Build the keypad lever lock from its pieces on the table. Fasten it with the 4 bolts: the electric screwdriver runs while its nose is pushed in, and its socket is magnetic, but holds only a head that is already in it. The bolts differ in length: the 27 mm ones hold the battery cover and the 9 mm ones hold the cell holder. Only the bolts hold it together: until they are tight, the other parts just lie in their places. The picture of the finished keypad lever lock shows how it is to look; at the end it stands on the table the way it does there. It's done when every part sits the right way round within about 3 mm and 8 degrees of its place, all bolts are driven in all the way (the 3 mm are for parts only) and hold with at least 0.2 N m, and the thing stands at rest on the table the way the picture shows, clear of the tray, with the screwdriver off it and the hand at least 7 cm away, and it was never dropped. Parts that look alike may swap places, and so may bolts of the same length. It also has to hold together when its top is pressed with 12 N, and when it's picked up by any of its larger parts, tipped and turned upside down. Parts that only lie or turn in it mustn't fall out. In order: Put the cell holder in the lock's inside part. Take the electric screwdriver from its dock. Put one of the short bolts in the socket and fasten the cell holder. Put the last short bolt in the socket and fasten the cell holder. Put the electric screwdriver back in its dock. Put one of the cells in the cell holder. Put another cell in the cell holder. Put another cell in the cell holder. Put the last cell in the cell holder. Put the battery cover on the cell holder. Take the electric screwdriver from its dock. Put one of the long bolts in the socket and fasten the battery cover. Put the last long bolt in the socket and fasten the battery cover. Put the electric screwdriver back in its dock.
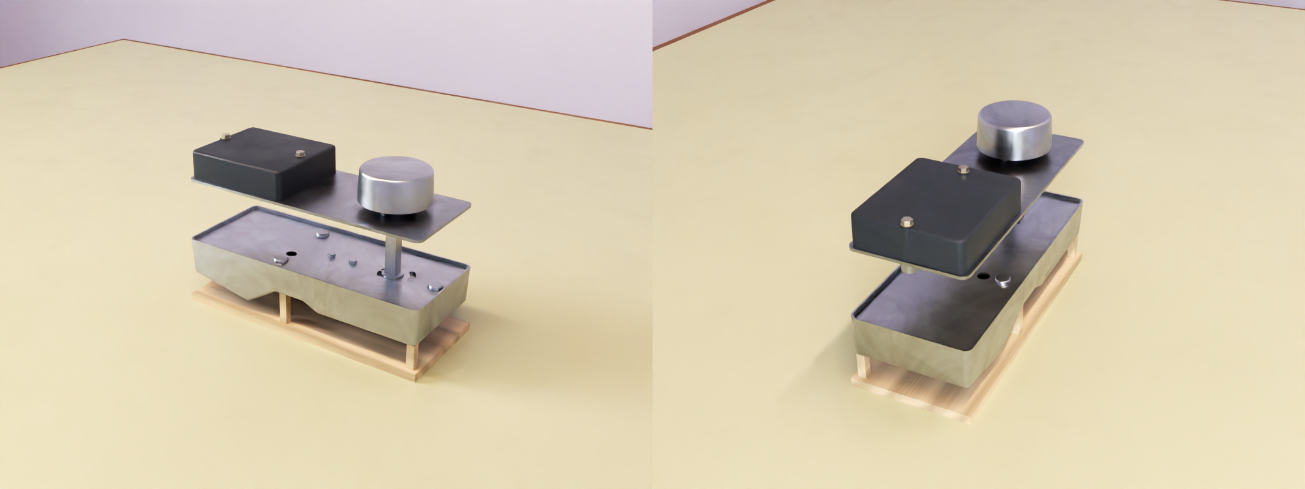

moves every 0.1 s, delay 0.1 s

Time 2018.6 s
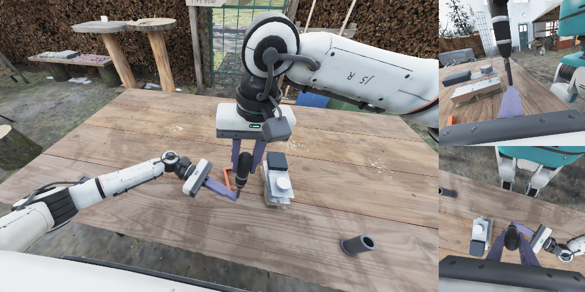C547 R510584305502600500400501506033e583532289 L511629305588527460459500409000e400590283 E509547

hold
hold
hold
hold
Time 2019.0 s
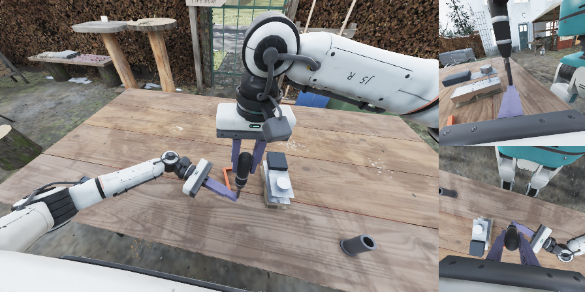C547 R510584305501600500400501506033e583532289 L511629305588527460459500409000e400590283 E509547

hold
hold
hold
hold
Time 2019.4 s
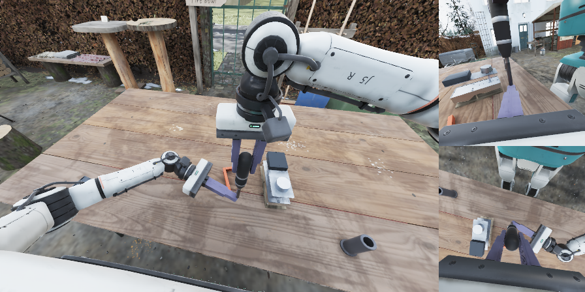C547 R510584305502600500400502506033e583532289 L511629305588527460459500409000e400590283 E509547

hold
hold
hold
hold
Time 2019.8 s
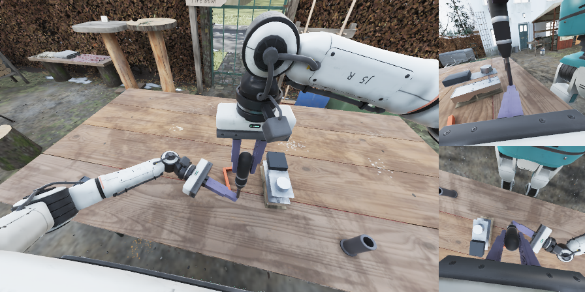C547 R510584305502600500400502506033e583532289 L511629305588526460459500409000e400590283 E509547

hold
hold
hold
hold
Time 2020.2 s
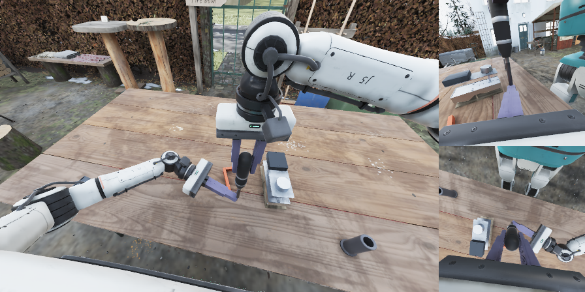C547 R510584305502600500400502506033e583532289 L511629305588527460459500409000e400590283 E509547

hold
hold
hold
hold
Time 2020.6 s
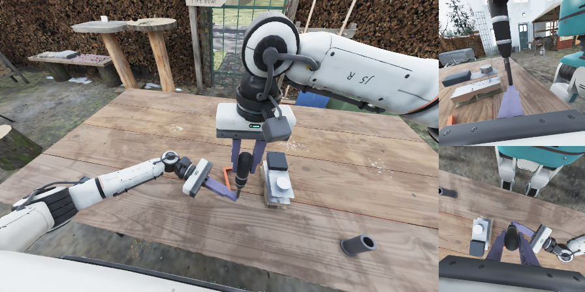C547 R510584305501600500400501506033e583532289 L511629305588527460459500409000e400590283 E509547

hold
hold
hold
hold
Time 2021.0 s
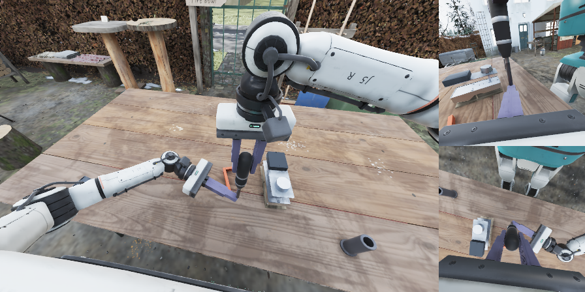C547 R510584305501600500400501506033e583532289 L511629305588527461459500409000e399590283 E509547

hold
hold
hold
hold
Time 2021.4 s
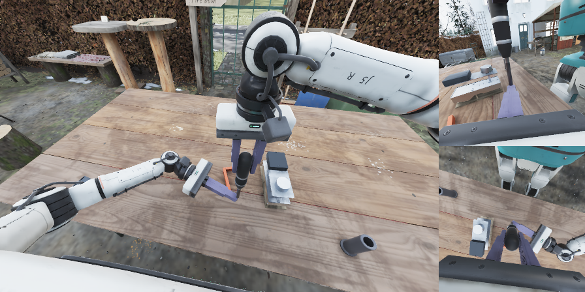C547 R510584305502600500400502506033e583532289 L511629305588527460459500409000e400590283 E509547

hold
hold
hold
hold
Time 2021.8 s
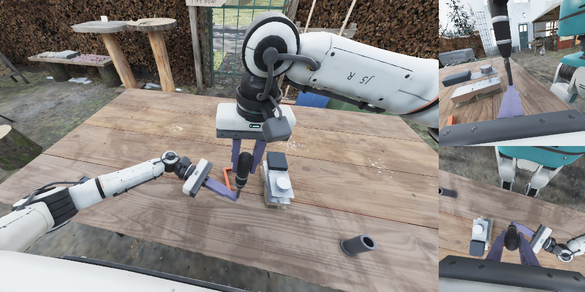C547 R510584305502600500400502506033e583532289 L511629305588527460459500409000e400590283 E509547

hold
hold
hold
hold
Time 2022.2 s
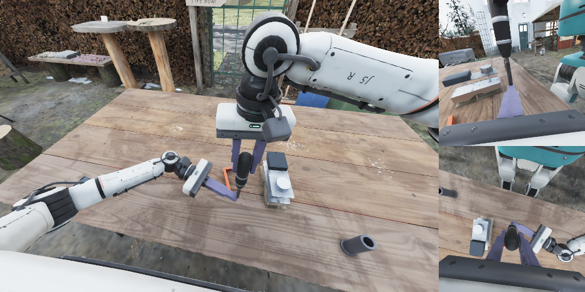C547 R510584305502600500400502506033e583532289 L511629305588527460459500409000e399590283 E509547

hold
hold
hold
hold
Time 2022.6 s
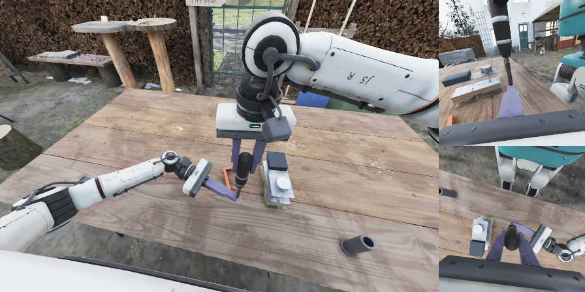C547 R510584305501600500400501506033e583532289 L511629305588527460459500409000e400590283 E509547

hold
hold
hold
hold
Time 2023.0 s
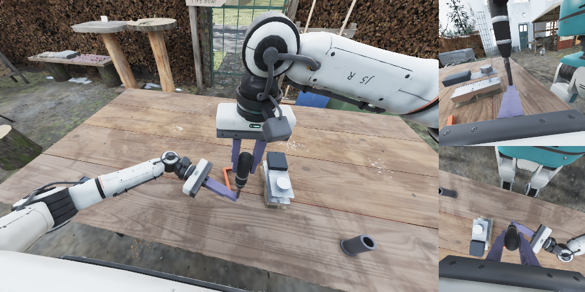C547 R510584305501600500400501506033e583532289 L511629305588527460459500409000e399590283 E509547

hold
hold
hold
hold
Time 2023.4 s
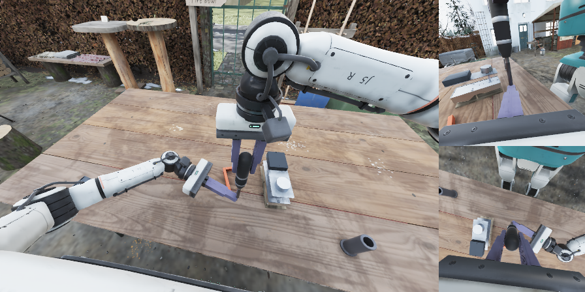C547 R510584305502600500400502506033e583532289 L511629305588526460459500409000e400590283 E509547

hold
hold
hold
hold
